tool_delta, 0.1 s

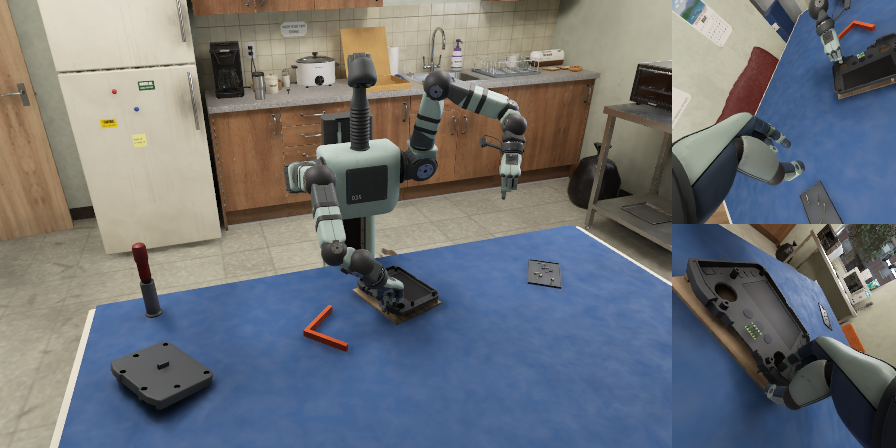R 125 813 1123, 4 100 -4, 82 -1 57, 12, tips 12 22 104, 13 58 105, 6 36 56, -9 34 51. L 479 577 1345, 0 100 1, 25 -1 97, 13, tips 13 -21 104, 13 -58 105, 6 -37 62, -8 -34 55. Base. Camera 1615, -1 44 90, 100 3 0

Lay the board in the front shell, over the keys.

R499501493500500500499t500501500i499499500m500500504r501499503 L500500500500500500501t500500500i500500500m500500500r500500500 B500500500
